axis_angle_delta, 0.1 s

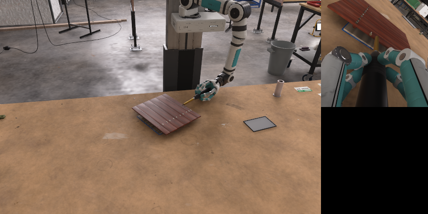R 462 -8 56, 49 -85 -20, -85 -43 -30, 27, tips 0 -21 146, 20 -6 146, 12 18 146, -13 18 147, -21 -6 146. Base. Camera 1742 -428 864, -82 11 -56, 14 99 0

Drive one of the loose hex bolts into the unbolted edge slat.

position: -0.2 0.4 0.4; rotation: 0.98 0.19 0.09 0.3; gripper: 1.2; thumb: 0.0 2.1 -1.3; index: -3.1 1.0 -2.3; middle: -2.1 -2.8 -2.4; ring: 2.0 -3.0 -2.6; little: 3.1 1.2 -2.4
base: 0.0 0.0 0.0
